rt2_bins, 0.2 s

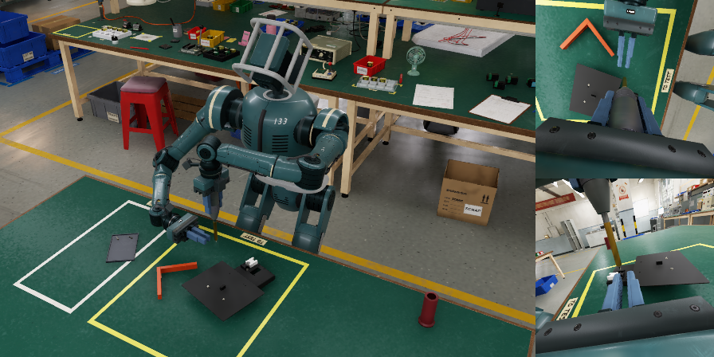R 449 -47 100, 9 99 -5, 100 -9 0, 10. L 445 -5 242, 0 -1 -100, -98 18 0, 37. Base. Camera 1549 816 1202, -74 -42 -53, -49 87 -1

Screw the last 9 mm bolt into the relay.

0 130 100 128 99 134 126 233 118 152 124 128 128 128 255 128 128 128
